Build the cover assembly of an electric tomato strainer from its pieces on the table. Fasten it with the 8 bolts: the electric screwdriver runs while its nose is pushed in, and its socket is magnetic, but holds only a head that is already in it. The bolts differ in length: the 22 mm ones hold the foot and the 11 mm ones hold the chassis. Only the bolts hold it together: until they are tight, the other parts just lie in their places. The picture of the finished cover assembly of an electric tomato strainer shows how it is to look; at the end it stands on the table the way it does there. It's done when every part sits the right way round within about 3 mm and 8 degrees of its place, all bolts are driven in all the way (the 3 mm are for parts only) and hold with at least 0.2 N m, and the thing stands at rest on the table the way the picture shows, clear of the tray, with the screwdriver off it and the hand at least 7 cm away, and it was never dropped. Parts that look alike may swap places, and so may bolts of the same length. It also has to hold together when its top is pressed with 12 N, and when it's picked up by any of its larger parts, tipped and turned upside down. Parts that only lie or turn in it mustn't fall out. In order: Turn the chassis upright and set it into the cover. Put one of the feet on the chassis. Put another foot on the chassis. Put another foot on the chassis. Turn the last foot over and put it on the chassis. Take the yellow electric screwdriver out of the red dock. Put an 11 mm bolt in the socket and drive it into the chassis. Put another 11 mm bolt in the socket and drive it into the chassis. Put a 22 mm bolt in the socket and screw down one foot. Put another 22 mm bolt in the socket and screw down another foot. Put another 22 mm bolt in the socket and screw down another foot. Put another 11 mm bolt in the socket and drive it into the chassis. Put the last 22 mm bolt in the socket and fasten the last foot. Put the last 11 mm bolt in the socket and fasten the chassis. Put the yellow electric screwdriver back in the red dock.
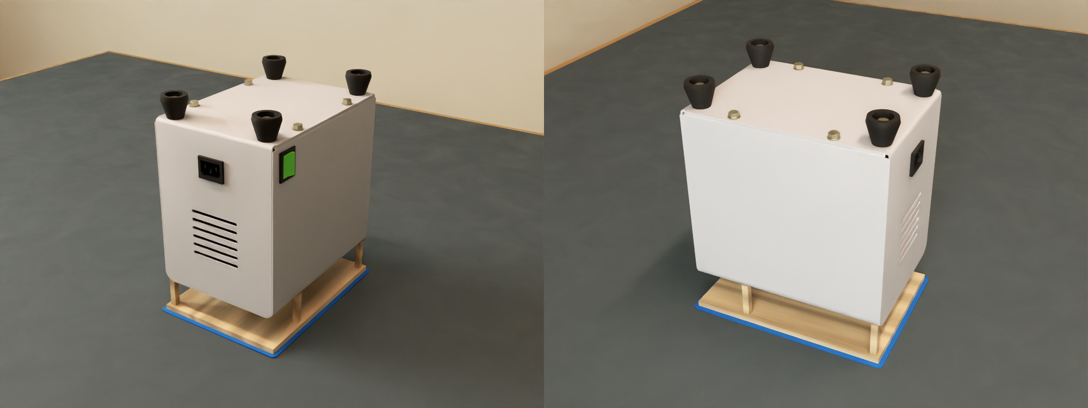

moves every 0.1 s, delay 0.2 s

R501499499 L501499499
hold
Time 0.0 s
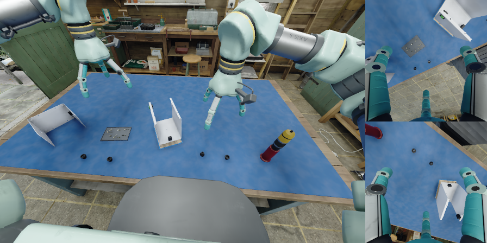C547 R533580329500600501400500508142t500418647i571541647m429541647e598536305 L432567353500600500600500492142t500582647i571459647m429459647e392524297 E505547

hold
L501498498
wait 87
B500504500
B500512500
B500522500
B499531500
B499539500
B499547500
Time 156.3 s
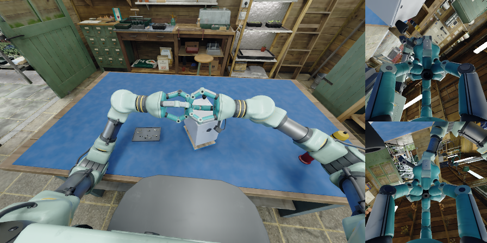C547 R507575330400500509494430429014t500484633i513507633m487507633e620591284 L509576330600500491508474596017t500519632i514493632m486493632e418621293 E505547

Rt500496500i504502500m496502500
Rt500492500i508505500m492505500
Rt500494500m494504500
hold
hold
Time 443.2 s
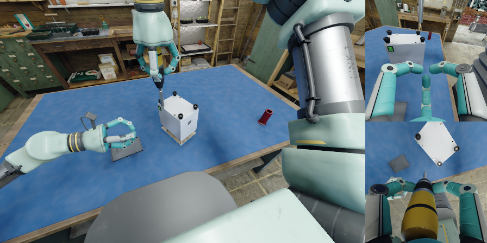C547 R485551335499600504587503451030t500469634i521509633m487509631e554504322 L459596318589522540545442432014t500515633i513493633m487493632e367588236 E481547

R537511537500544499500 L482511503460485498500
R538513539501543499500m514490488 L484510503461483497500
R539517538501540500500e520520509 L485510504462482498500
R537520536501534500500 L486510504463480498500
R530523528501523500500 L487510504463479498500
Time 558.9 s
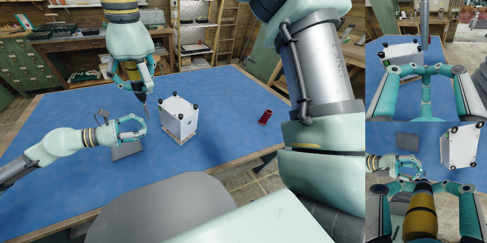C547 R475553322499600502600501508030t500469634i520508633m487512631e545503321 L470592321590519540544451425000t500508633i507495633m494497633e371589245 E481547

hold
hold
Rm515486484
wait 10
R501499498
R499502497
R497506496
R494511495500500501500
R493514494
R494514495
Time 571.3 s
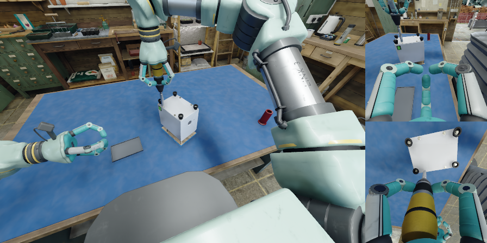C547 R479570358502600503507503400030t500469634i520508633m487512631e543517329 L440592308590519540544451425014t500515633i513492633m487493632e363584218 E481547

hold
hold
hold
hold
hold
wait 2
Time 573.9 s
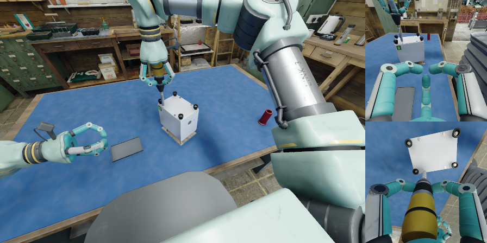C547 R480570358502600503507503400030t500469634i520508633m487512631e544516329 L440592308590519540544451425014t500515633i513492633m487493632e363584218 E481547

R502504499
R501504499
hold
R502498499
hold
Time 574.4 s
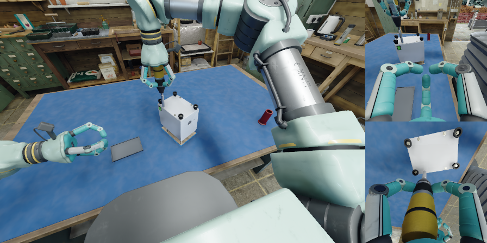C547 R480571358502600503507503400030t500469634i520508633m487512631e544518330 L440592308590519540544451425014t500515633i513492633m487493632e363584218 E481547

hold
hold
hold
hold
hold
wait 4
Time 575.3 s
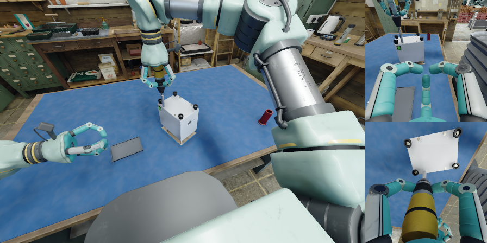C547 R480571358502600503507503400030t500469634i520508633m487512631e544517330 L440592308590519540544451425014t500515633i513492633m487493632e363584218 E481547

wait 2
R501499499
R501501499
R501503499
R501506499
R501508499i483489487
R501509499
R501510499
R501512499
R502514499
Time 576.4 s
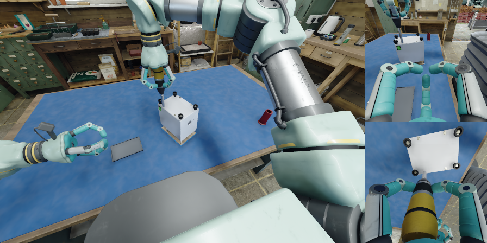C547 R480573358502600503507503400031t500469634i520508633m487512631e544518330 L440592308590519540544451425014t500515633i513492633m487493632e363584218 E481547

R502515500t500518490i479492486m513488489
R502516501
hold
R502516501
hold
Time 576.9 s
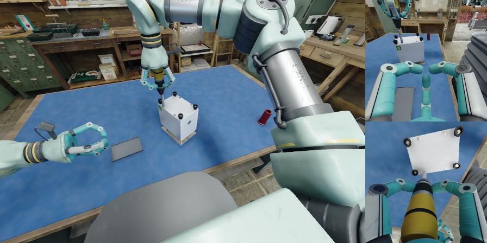C547 R479573359501600504507504400031t500469634i520508632m487512630e544519331 L440592308590519540544451425014t500515633i513492633m487493632e363585219 E481547

hold
hold
hold
hold
hold
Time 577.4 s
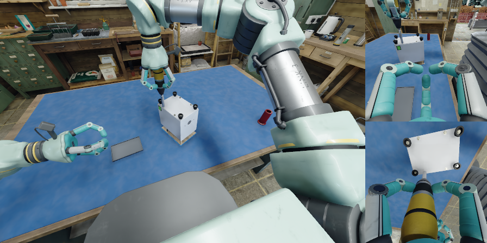C547 R479573359501600504507504400031t500469633i520508632m487512630e544519332 L440592309590519540544451425014t500515633i513492633m487493632e363585219 E481547

hold
hold
hold
hold
hold
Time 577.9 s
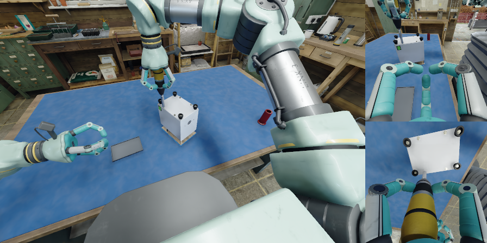C547 R479574359502600504507504400031t500469633i520508632m487512630e544519332 L440592308590519540544451425014t500515633i513492633m487493632e363585219 E481547

hold
hold
hold
hold
hold
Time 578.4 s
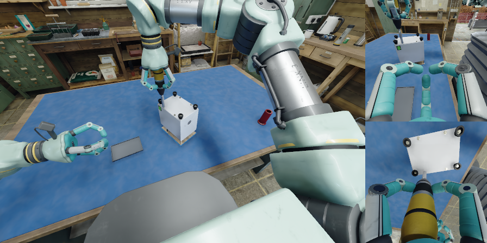C547 R479574359502600504507504400031t500469633i520508632m487512630e544519332 L440592308590519540544451425014t500515633i513492633m487493632e363585219 E481547

hold
hold
hold
hold
hold
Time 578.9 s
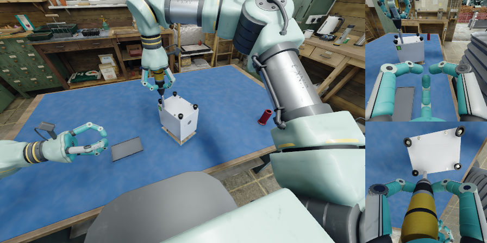C547 R479574359501600504508504400031t500469633i522507632m489514630e544519331 L440592308590519540544451425014t500515633i513492633m487493632e363585219 E481547

hold
hold
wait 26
R502511500
R502509500
R502504500
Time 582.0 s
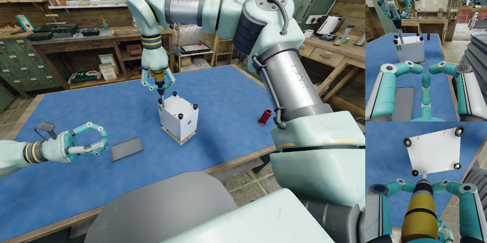C547 R479574359501600504507504400031t500469633i521508632m488513630e544519332 L440592308590519540544451425014t500515633i513492633m487493632e363585219 E481547

R502499500
R502494500
R502489499
R503485498
R505479499
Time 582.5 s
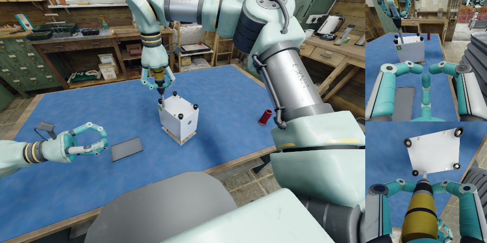C547 R480573358502600503507503400031t500469634i520509633m487512631e544518330 L440592308590519540544451425014t500515633i513492633m487493632e363584218 E481547

R516470501500501500500m515488487
R530469503500502500500
R548475506500506500500i481490485
R560482508500509500500
R568490510500513500500
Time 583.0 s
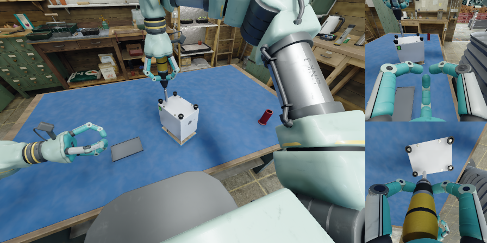C547 R486564359502600503506503400030t500470634i519509633m486512631e547514328 L440591308590519540544451425014t500515633i513492633m487493632e363584218 E481547

R571494511500516500500i481489485
R571497510500518500500
R570500509500519500500
R570502508500521500500
R570503508500522500500
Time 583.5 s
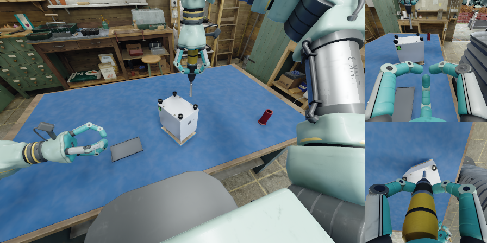C547 R513561364502600502485503401030t500469634i519509633m487512631e569512325 L440591308590519540544451425014t500515633i513492633m487493632e363584217 E481547

R570503507500523500500
R569504506500523500500
R569506507500524499500t500517491
R570507507500524499500m515489487
R570508507500525499500
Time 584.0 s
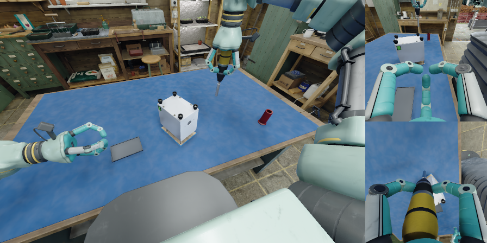C547 R543563368502600502454502411030t500469634i519509633m487512631e590516320 L440591308590519540544451425014t500515633i513492633m487493632e363584218 E481547

R569509508500524500500
R568511507500524500500
R568512507500523499500
R568513507500522499500i481488485
R568514508500521499500
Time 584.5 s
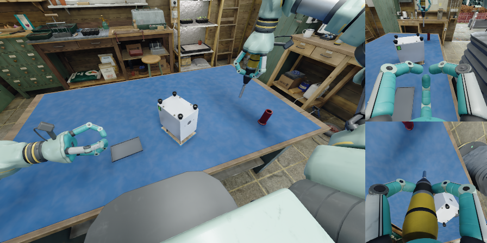C547 R572568372502600500426502433030t500470634i519509633m487512631e606522313 L440591308590519540544451425014t500515633i513492633m487493632e363584218 E481547

R567515508500519499500
R566517508500517499500
R564521509500515499500e508520500
R562524509500513499500
R553526507500509499500
